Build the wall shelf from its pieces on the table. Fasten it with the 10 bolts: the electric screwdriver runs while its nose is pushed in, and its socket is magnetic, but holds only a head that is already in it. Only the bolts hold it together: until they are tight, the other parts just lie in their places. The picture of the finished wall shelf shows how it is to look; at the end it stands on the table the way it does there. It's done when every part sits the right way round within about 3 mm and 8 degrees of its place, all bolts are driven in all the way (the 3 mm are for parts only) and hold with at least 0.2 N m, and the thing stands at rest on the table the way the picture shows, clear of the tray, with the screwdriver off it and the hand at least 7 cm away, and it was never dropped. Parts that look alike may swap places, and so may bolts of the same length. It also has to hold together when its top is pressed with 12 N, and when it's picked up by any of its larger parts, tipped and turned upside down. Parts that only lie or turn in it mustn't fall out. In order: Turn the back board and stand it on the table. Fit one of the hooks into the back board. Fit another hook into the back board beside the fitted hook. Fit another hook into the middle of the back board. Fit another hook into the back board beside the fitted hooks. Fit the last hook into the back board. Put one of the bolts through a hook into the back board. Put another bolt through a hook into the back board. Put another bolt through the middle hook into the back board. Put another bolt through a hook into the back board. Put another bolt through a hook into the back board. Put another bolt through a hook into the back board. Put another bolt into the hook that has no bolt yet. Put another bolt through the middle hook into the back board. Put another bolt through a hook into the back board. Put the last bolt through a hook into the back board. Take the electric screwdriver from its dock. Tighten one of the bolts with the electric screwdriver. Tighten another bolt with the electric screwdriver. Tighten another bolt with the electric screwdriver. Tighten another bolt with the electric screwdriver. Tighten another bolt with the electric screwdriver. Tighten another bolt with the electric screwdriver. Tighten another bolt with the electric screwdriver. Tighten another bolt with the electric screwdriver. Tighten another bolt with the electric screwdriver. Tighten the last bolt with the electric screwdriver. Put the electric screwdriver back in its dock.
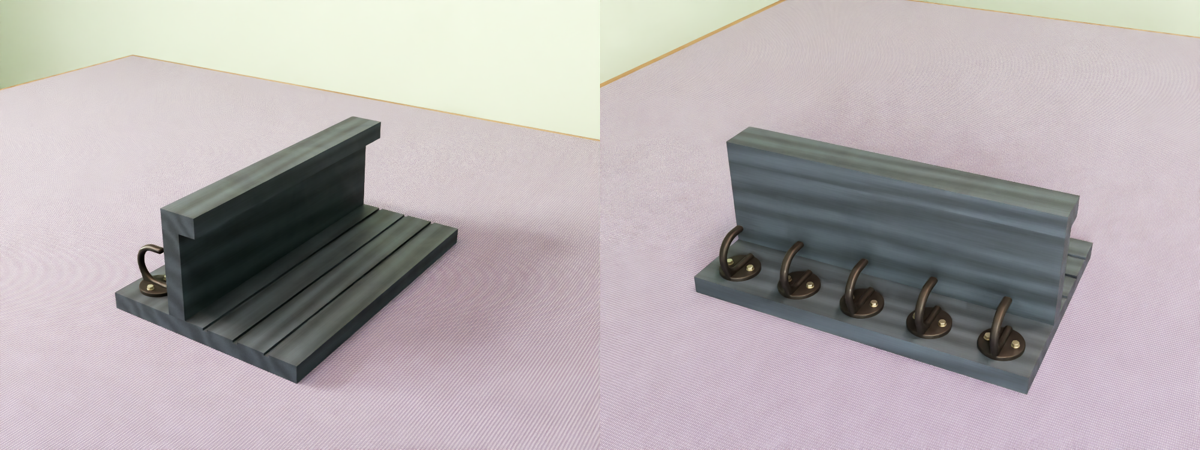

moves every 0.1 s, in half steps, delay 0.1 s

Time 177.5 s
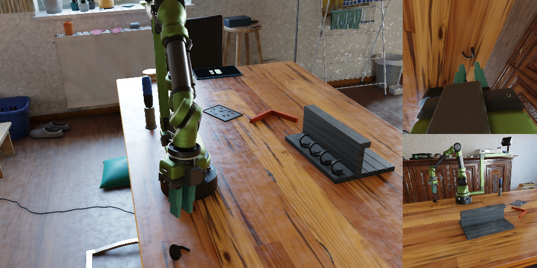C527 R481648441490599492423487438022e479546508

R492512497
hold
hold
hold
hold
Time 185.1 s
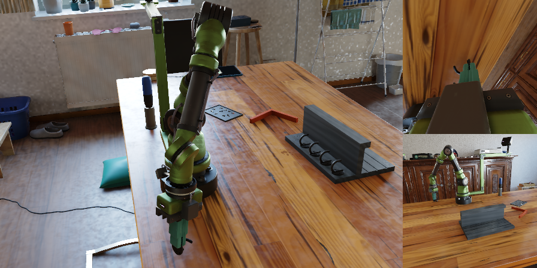C527 R479666438490599493428488432003e504552490

R568464521524488497500
R585474531527486494500
R595484538529484493500e525506507
R599494543529484493500
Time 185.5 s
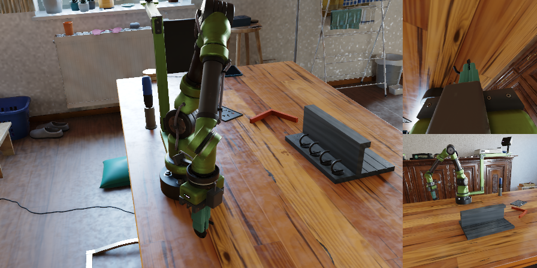C527 R495659444493599509434502425003e506551496

R598498545529484493500
R596502548526486493500
R595502551523488490500
R592502559523488490500
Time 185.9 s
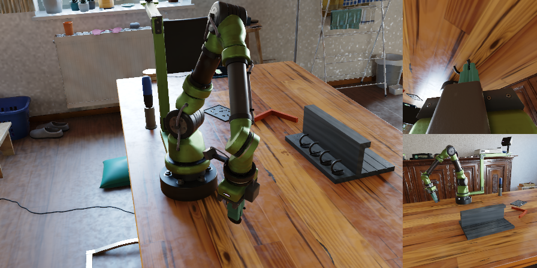C527 R515659453495596528444520420003e512553496

R586500565522488491500
R583500570522490491500
R582500574520490490500
R577500578520490490500
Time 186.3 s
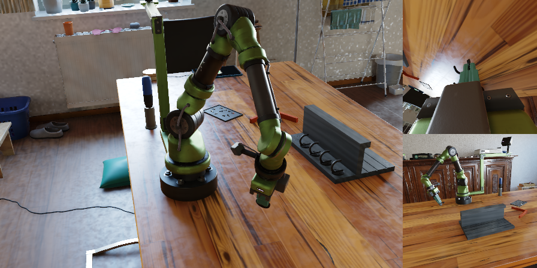C527 R534659468498591542452537420003e516555498

R573502580520490490500
R570506582522490488500
R564510585522490488500
R560510589523490487500e529516511
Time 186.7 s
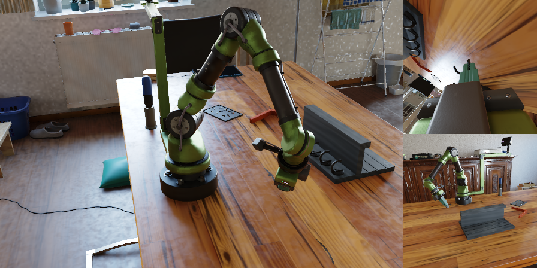C527 R549660485501583556462552424003e520556500

R557508592523490487500
R552508593525490486500
R548510594526488484500
R544514595529488481500
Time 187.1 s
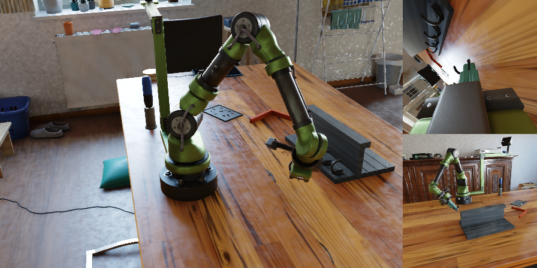C527 R561662505504572570473568431003e526560502

R543518594531490480500
R537526582528492480500
R532532568525492480500
R522534548519494485500
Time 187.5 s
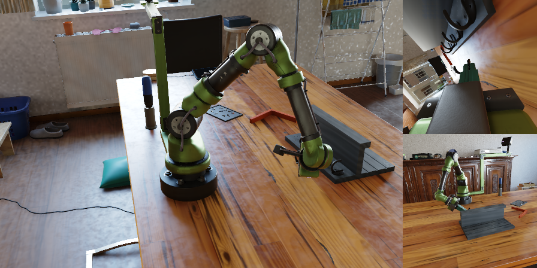C527 R569667524506555583489583446003e534566501

R513534529512498492500
R505526512504500496500
R501518504
hold
